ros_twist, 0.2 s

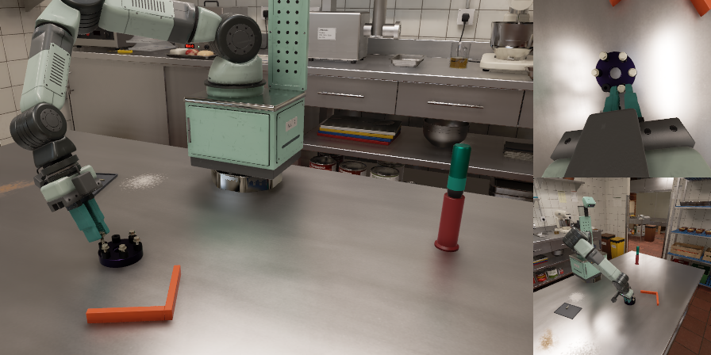R 489 -72 51, -6 42 -90, 100 7 -3, 13. Camera 1084 568 480, -84 -40 -36, -42 91 0

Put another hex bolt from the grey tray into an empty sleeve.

twist: {linear: {x: 0.000, y: 0.001, z: -0.019}, angular: {x: 0.00, y: 0.00, z: 0.00}}
gripper: {position: 0.000}
